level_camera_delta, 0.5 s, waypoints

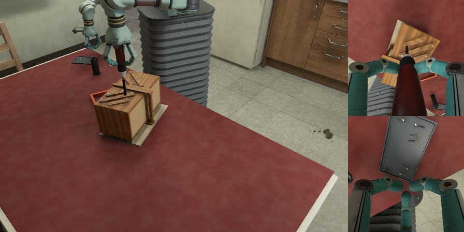R -529 762 1695, -3 99 -10, 35 10 93, 12, tips 0 -14 133, 12 7 132, -12 7 132. L -199 495 965, 0 100 -1, -85 0 -53, 26, tips 0 23 132, 18 -9 132, -18 -8 132. Base. Camera 835, 0 61 79, 100 1 0

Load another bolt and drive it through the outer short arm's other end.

R500500500500500500501t500500500i500500500m500500500 L499504499500500500485t500485491i482510485m518511485 B500500500
